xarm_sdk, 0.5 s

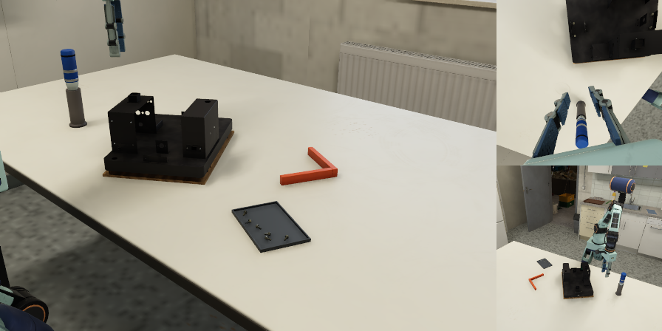R 547 214 225, 1 0 -100, -73 -68 -1, 46. Base. Camera -203 -953 514, 66 62 -42, 69 -73 0
arm.set_servo_cartesian([546.8, 214.0, 225.3, -179.7, -0.4, -47.2])
arm.set_gripper_position(285)
base.move(0.0, 0.0, 0.0)

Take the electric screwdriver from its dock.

arm.set_servo_cartesian([504.8, 293.0, 258.1, -179.7, -0.1, -7.4])
arm.set_gripper_position(344)
base.move(0.0, -0.2, 0.0)
